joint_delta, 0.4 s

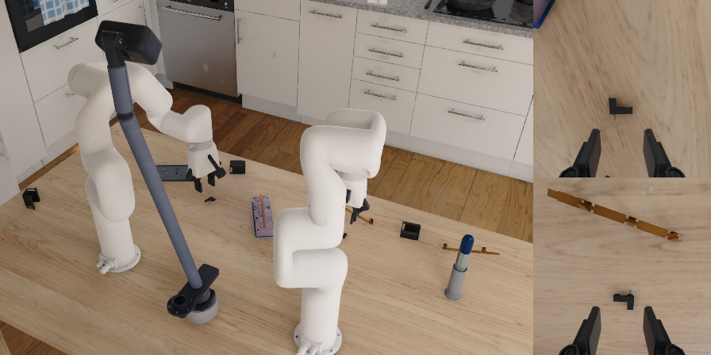R joints 29 9 -18 133 8 41 5, 483 -240 80, -5 3 -100, 0 -100 -3, 47. L joints 28 0 -16 146 4 36 -101, 429 249 71, -4 -3 -100, -94 34 3, 47. Camera -847 -647 1240, 71 37 -60, 46 -89 0

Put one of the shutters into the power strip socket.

R500505502509505480495500 L500500500500500500499500
